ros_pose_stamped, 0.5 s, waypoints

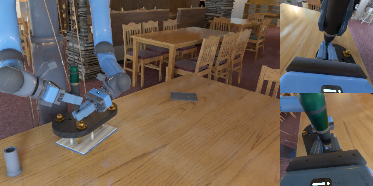R 526 -107 218, -5 88 -48, 100 5 -1, 30. L 525 -103 152, 18 -93 -33, -98 -19 0, 9. Base. Camera 1291 -403 573, -74 55 -38, 58 81 3
right_pose: {position: {x: 0.5258, y: -0.1074, z: 0.2177}, orientation: {x: -0.593, y: -0.624, z: -0.348, w: 0.371}}
right_gripper: {position: 0.0296}
left_pose: {position: {x: 0.5246, y: -0.1029, z: 0.1518}, orientation: {x: 0.631, y: -0.518, z: 0.445, w: 0.369}}
left_gripper: {position: 0.0095}
base: {forward: 0.0000, left: 0.0000, turn_left: 0.000}

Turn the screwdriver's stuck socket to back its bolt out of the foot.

right_pose: {position: {x: 0.5245, y: -0.1074, z: 0.2156}, orientation: {x: -0.595, y: -0.628, z: -0.345, w: 0.364}}
right_gripper: {position: 0.0000}
left_pose: {position: {x: 0.5241, y: -0.1023, z: 0.1515}, orientation: {x: 0.631, y: -0.517, z: 0.445, w: 0.369}}
left_gripper: {position: 0.0000}
base: {forward: 0.0001, left: -0.0001, turn_left: 0.000}
